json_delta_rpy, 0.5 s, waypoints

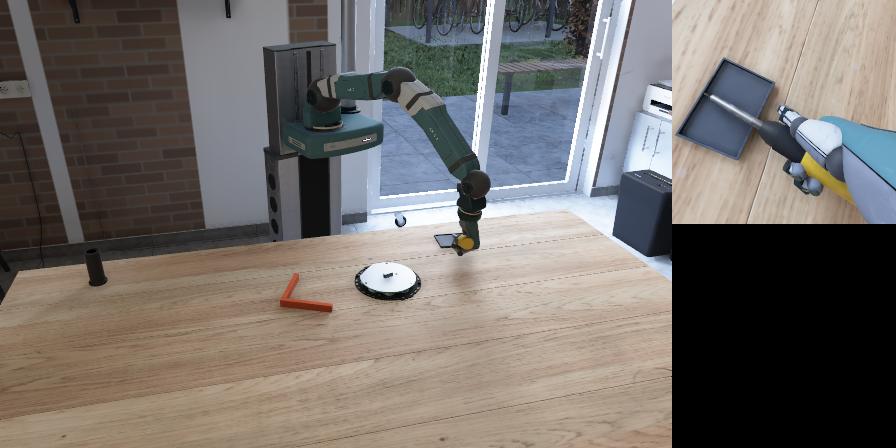R 612 76 16, -49 -45 -74, 48 57 -67, 0, tips 64 96 79, 22 32 72, 4 29 69. Base. Camera 1623 -928 803, -76 47 -45, 53 85 -1

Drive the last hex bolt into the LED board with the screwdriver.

{"arm": {"position": {"x": -3.5, "y": 2.7, "z": -0.4}, "rotation": {"roll": 0.3, "pitch": -0.2, "yaw": 0.4}, "thumb": {"thumb_x": 0.2, "thumb_y": -0.6, "thumb_z": 0.8}, "index": {"index_x": 0.0, "index_y": 1.7, "index_z": -8.0}, "middle": {"middle_x": 1.0, "middle_y": 5.3, "middle_z": -11.0}}, "base": {"forward": -0.1, "left": 0.0, "turn_left": 0.0}}
